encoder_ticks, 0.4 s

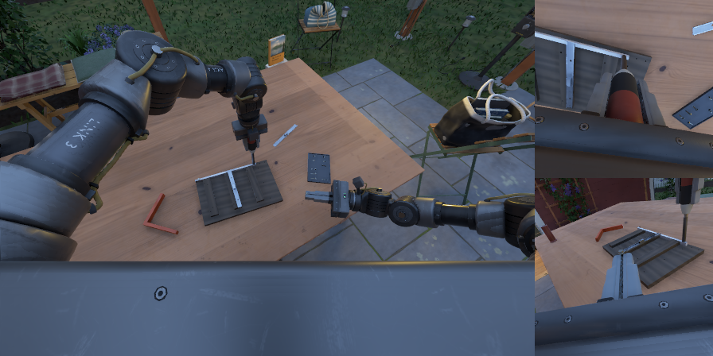R joints 42 52 -100 97 14 34 -136, 402 -137 141, 16 98 -9, 99 -17 -1, 2. L joints 89 -5 -127 56 -58 20 -3, 606 57 145, -1 0 -100, 35 -94 0, 32. Torso joints 832. Base. Head 0 60. Camera 116 0 751, 50 0 -87, 0 -100 0
2521,2635,911,3154,2204,2438,497,2,3062,1988,605,2680,1387,2270,2013,32,832,0,0,2048,2047,2731

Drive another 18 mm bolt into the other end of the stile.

2521,2635,911,3154,2203,2438,498,0,3055,1986,602,2674,1392,2267,2010,10,832,0,0,2048,2048,2730
